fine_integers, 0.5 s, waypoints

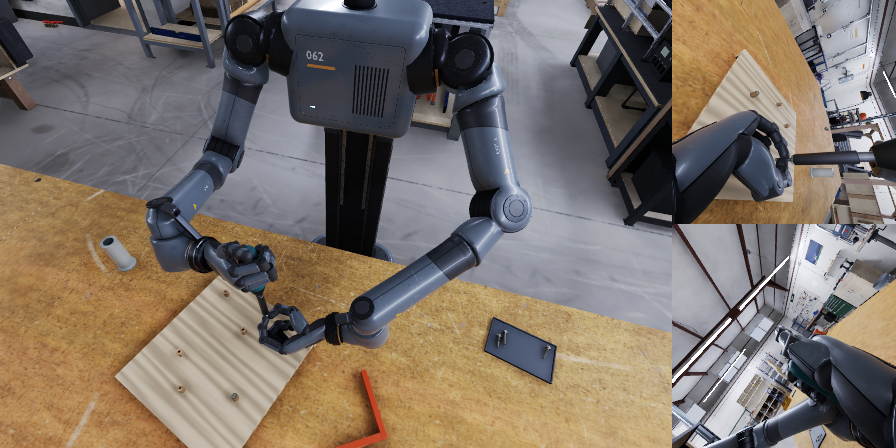R 489 -25 1103, -52 83 22, 85 51 11, 0, tips 69 94 79, 24 45 85, 6 41 80, -13 35 74. L 519 -72 880, -37 -93 7, -80 35 49, 0, tips 17 -39 107, 24 -52 109, 6 -44 70, -13 -41 62. Base. Camera 780 136 1542, -63 -15 -76, -25 97 2
48858,-2547,110322,-6132,-12788,-9432,0,6907,9385,7859,2443,4532,8515,560,4072,8028,-1251,3528,7368,51931,-7235,88012,11495,-10067,5506,0,1682,-3949,10736,2439,-5225,10905,560,-4372,6956,-1327,-4094,6206,0,0,0

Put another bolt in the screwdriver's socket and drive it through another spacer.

48796,-2517,110409,-6159,-12835,-9411,0,6626,9542,7945,2450,4536,8004,560,4162,7510,-1252,3652,6796,51846,-7451,88028,11499,-10069,5504,0,1890,-4194,10638,2444,-4778,10615,560,-4377,6912,-1330,-4094,6148,1,-1,0
